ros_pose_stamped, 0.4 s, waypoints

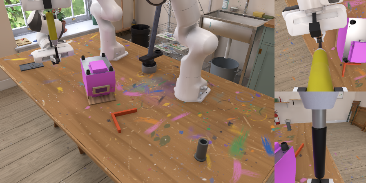R 579 -86 230, 20 97 -16, 98 -21 0, 2. L 581 -74 449, 0 0 -100, -93 37 0, 34. Camera 1031 974 735, -58 -61 -54, -73 69 0
right_pose: {position: {x: 0.5789, y: -0.0862, z: 0.2302}, orientation: {x: -0.592, y: -0.479, z: -0.503, w: 0.409}}
right_gripper: {position: 0.0016}
left_pose: {position: {x: 0.5809, y: -0.0743, z: 0.4494}, orientation: {x: 0.562, y: -0.827, z: 0.000, w: 0.001}}
left_gripper: {position: 0.0337}

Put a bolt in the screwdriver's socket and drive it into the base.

right_pose: {position: {x: 0.5784, y: -0.0858, z: 0.2328}, orientation: {x: -0.591, y: -0.479, z: -0.504, w: 0.409}}
right_gripper: {position: 0.0000}
left_pose: {position: {x: 0.5814, y: -0.0738, z: 0.4482}, orientation: {x: 0.625, y: -0.781, z: 0.000, w: 0.002}}
left_gripper: {position: 0.0000}
